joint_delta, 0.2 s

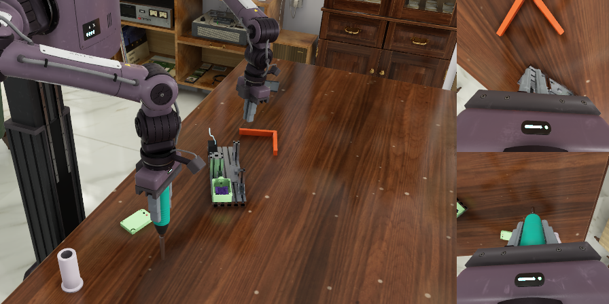R joints 107 58 -122 105 -71 4 -44, 457 -300 211, 0 0 -100, -2 -100 0, 36. L joints 84 56 -106 94 -72 -1 2, 455 302 134, -7 -3 -100, 82 -57 -4, 8. Torso joints 805. Base. Camera 842 -1000 873, -27 79 -54, 94 35 4

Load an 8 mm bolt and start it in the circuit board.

R501500500501499500501490 L496561502486507498481501 B500500500
